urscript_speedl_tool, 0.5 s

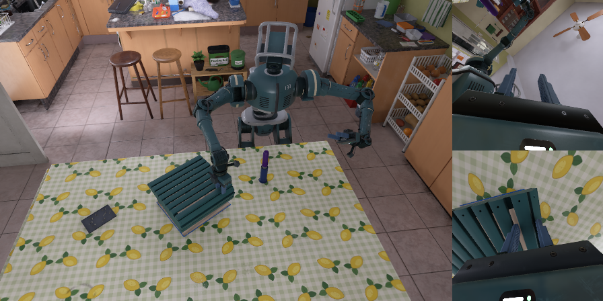R -44 1102 878, 0 100 0, 63 0 -77, 34. L 528 988 1124, -90 -39 -17, 41 -71 -57, 46. Base. Camera 1283, -1 70 72, 100 2 0

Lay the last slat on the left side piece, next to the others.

speedl(in_tool([0.001, 0.000, -0.026, 0.00, 0.00, 0.00]), a=5) # right
rq_move(238) # right
speedl(in_tool([0.000, 0.000, 0.000, 0.00, 0.00, 0.00]), a=5) # left
rq_move(149) # left
set_base([0.000, 0.000, 0.000])
